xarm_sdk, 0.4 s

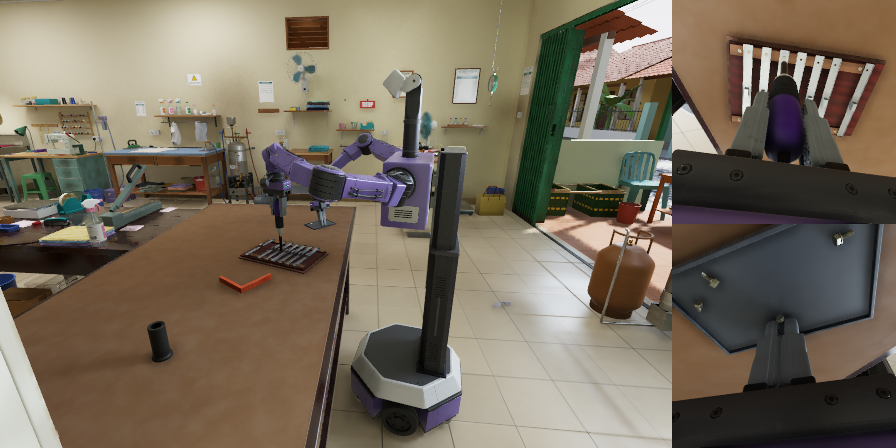R 501 -222 19, -24 22 -95, -67 -74 0, 4. L 494 275 225, 0 -1 -100, 98 -19 1, 31. Base. Camera -64 1325 581, 29 -90 -33, -95 -30 0
right.set_servo_cartesian([501.1, -221.8, 18.9, 180.0, 18.8, -42.4])
right.set_gripper_position(41)
left.set_servo_cartesian([494.1, 275.1, 225.2, 179.7, 0.8, 79.0])
left.set_gripper_position(276)
base.move(0.0, 0.0, 0.0)

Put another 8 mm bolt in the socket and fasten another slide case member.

right.set_servo_cartesian([503.2, -223.6, 18.8, 180.0, 18.9, -42.4])
right.set_gripper_position(0)
left.set_servo_cartesian([493.8, 274.9, 226.2, 179.7, 0.7, 79.0])
left.set_gripper_position(0)
